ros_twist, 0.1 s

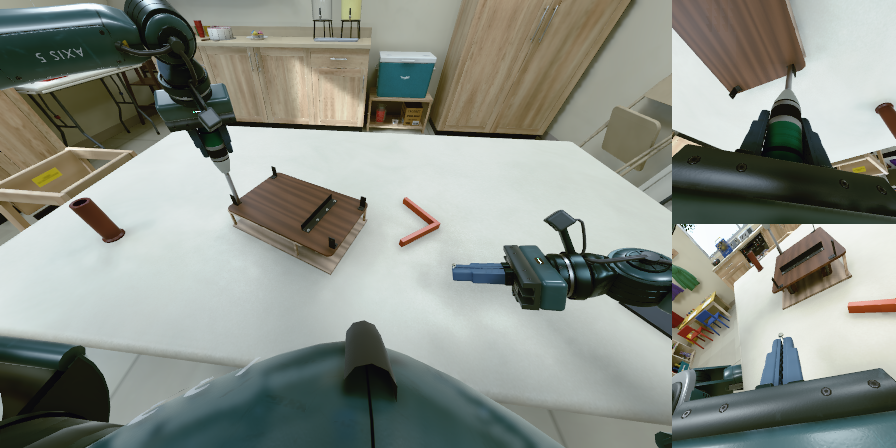R 349 -186 100, 17 92 -36, 90 -29 -32, 2. L 533 309 217, 31 17 -94, -50 87 -1, 37. Base. Head 6 45. Camera 109 8 439, 70 7 -71, 10 -99 0

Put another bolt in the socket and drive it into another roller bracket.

right_twist: {linear: {x: -0.018, y: 0.218, z: 0.019}, angular: {x: 0.13, y: -0.52, z: 0.15}}
right_gripper: {position: 0.000}
left_twist: {linear: {x: 0.000, y: 0.000, z: 0.000}, angular: {x: 0.00, y: 0.00, z: 0.00}}
left_gripper: {position: 0.000}
cmd_vel: {linear: {x: 0.000, y: 0.000}, angular: {z: 0.00}}
head: {pan: 0.00, tilt: 0.00}
